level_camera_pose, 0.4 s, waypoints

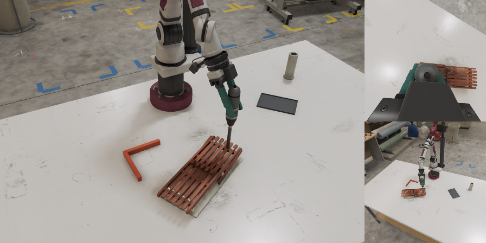R 156 624 823, 38 88 -29, -58 -2 -81, 36. Camera 827, 0 63 78, 100 0 0
R539656456538588471442498419036

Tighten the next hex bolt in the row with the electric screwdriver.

R539656455537589473442499419026
